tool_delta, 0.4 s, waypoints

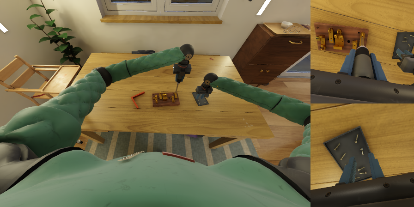R 376 719 521, -1 100 0, -100 -1 -3, 29. L 174 548 557, 1 100 0, 100 -1 -4, 31. Camera 762, 0 84 54, 100 0 0

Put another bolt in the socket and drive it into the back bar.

R500499499500500500503 L500501498500500500490
